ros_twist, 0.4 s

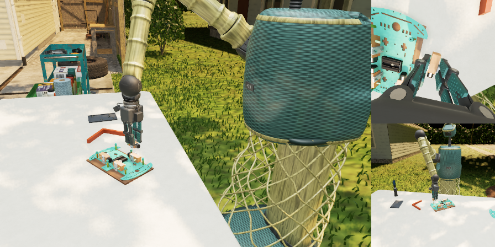R 645 -137 62, 0 0 -100, -84 -54 0, 24. Base. Camera 777 937 599, -29 -87 -40, -95 31 3

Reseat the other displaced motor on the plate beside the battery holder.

twist: {linear: {x: 0.000, y: -0.104, z: 0.056}, angular: {x: 0.00, y: -0.01, z: -0.51}}
gripper: {position: 0.014}
cmd_vel: {linear: {x: 0.000, y: 0.000}, angular: {z: 0.000}}
